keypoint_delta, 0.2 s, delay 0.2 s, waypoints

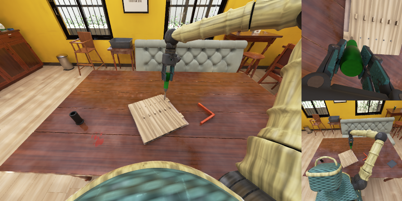R 111 358 602, -4 97 -24, -96 -10 -25, 36. Base. Camera 549, 0 69 72, 100 0 0

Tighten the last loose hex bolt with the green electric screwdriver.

R499499497466497492535504509 B500500500
